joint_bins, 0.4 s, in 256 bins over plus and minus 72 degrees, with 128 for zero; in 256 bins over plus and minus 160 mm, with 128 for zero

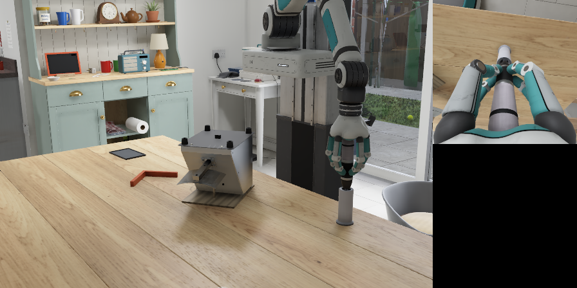R joints -66 58 81 0 41 25, 309 565 158, 0 -1 -100, 74 67 0, 25, tips 0 -21 146, 19 -6 147, 12 16 146, -12 16 147, -20 -7 147. Torso joints 835. Base. Camera 1339 1481 571, -54 -81 -24, -83 56 -2

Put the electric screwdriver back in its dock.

128 130 127 128 127 128 16 128 128 128 128 128 128 128 128 128 128 128 128 128 128 128 128 128 128 128
